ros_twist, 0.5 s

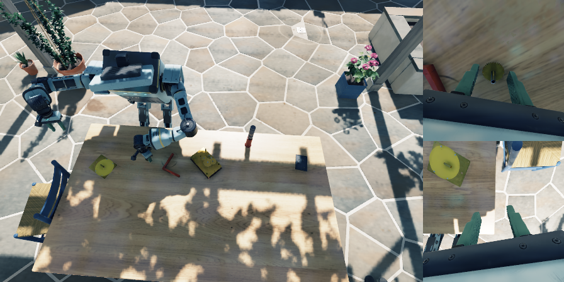R 439 -403 1037, 13 1 -99, 24 -97 3, 47. L 479 92 800, 0 0 -100, -67 -74 0, 52. Base. Camera 1120 568 2187, -50 -3 -86, -7 100 0

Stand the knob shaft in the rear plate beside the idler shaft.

right_twist: {linear: {x: 0.000, y: 0.000, z: 0.000}, angular: {x: 0.00, y: 0.00, z: 0.00}}
right_gripper: {position: 0.047}
left_twist: {linear: {x: -0.001, y: 0.001, z: -0.011}, angular: {x: 0.00, y: 0.00, z: 0.02}}
left_gripper: {position: 0.053}
cmd_vel: {linear: {x: 0.000, y: 0.000}, angular: {z: 0.000}}
